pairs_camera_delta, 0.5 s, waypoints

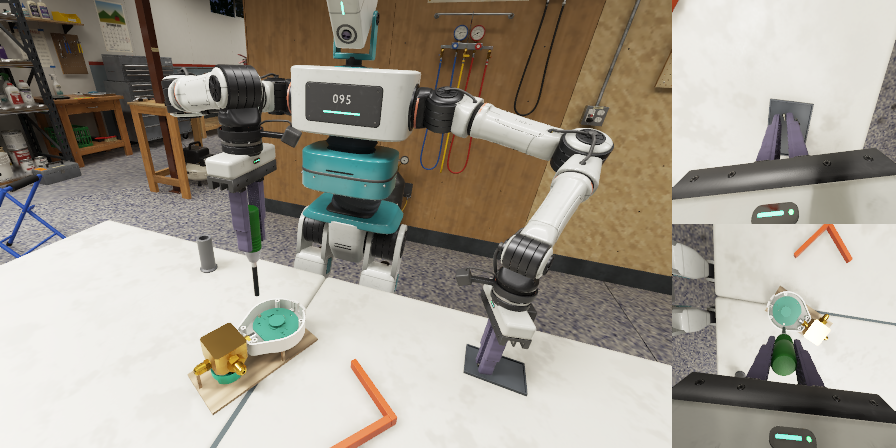R -156 28 580, -4 89 46, -34 42 -84, 33. L 301 283 631, -5 89 46, 16 -44 88, 11. Base. Camera 540, 4 -89 -45

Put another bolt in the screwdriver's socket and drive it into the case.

R: position x=+0 y=-1 z=+0 rotation rx=-0.2 ry=+0.1 rz=+0.1 grip=-33 | L: position x=+7 y=+2 z=+0 grip=-4 | base forward=+0 left=+0 turn_left=+0.0
